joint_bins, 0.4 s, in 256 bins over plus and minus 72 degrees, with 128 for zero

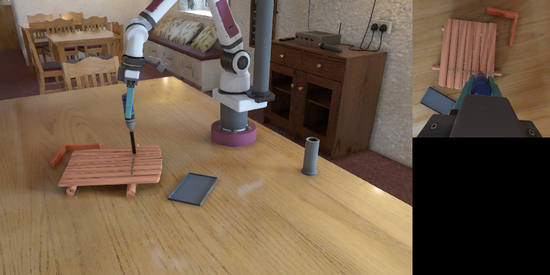R joints -4 17 113 -19 48 17, 391 8 176, 17 -7 -98, -35 -94 0, 30. Camera 664 1038 550, -43 -81 -41, -88 47 -1

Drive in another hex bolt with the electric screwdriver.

116 135 117 109 143 143 65
